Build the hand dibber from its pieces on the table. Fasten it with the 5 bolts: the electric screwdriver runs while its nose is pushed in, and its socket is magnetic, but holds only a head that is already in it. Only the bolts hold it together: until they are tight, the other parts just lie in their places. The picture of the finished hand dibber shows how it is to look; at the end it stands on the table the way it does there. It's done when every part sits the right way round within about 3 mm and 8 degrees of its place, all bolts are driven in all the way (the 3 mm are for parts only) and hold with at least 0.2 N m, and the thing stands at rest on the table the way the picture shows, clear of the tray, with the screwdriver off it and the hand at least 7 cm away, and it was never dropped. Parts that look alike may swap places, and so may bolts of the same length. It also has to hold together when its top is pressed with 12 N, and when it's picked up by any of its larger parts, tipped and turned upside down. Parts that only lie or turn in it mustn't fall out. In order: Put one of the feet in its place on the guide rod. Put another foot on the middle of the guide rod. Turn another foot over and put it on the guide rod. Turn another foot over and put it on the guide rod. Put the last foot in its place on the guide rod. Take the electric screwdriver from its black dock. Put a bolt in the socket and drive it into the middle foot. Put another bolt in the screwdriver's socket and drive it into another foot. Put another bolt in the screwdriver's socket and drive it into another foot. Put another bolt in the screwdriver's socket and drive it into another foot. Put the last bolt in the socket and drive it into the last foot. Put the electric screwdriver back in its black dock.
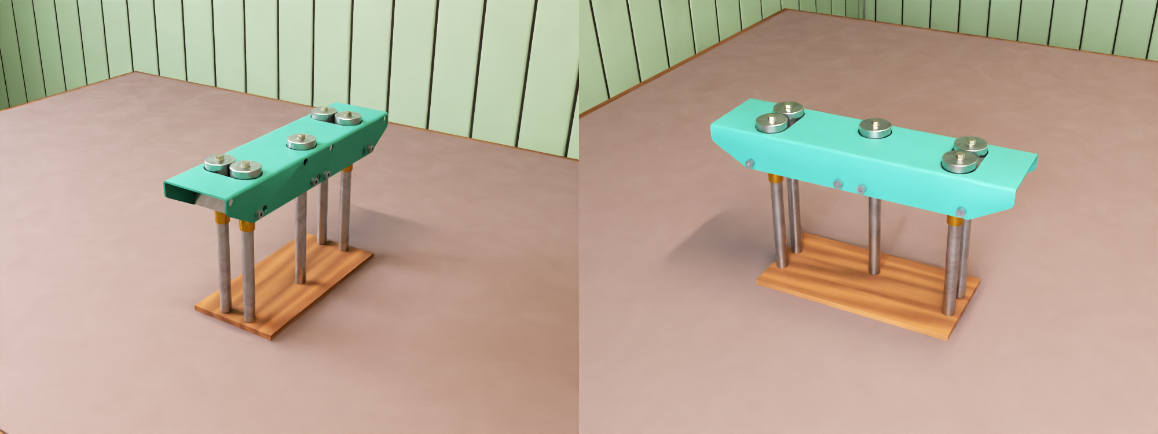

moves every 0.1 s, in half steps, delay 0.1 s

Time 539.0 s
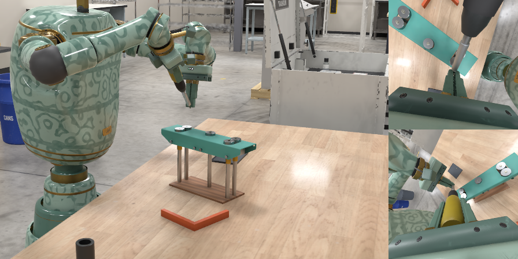C515 R485571657527571566548549427034e412552584 L498601686492598480407500536003e508575763

R497498503521560554500
R499498503523564558500
R499500503523564560500
R501500502523562560500
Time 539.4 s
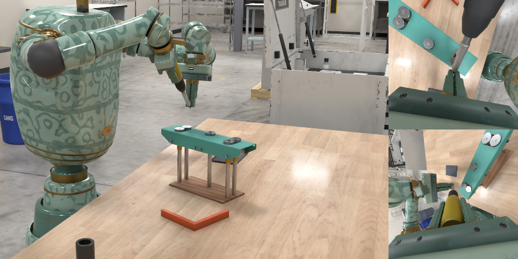C515 R485570658527571565490569428034e412548584 L497600686492598480407500536003e508575763

R498498501521558554500
R497498499514538535500
R498498501499496496500
R500498500485460461500
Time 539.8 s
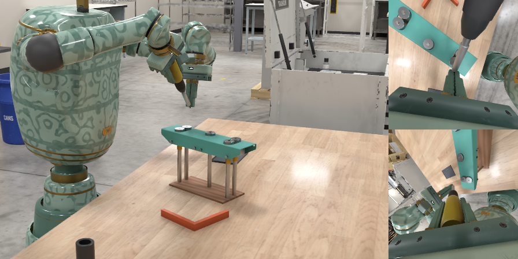C515 R485570658526571565448567448034e411545584 L497600686492598480407500536002e508575763

R500498500478442444500
R498498501477436440500
R499498503475436441500e505514502
R499498503477438442500
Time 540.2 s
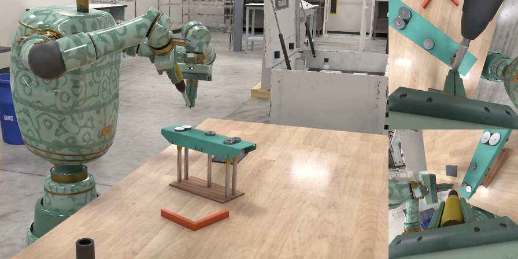C515 R485571658527571565505567426034e412549584 L497600686492598480407500536000e508575763

R499498503479442446500
R498502501483454457500
R500500500491476478500
L500498500
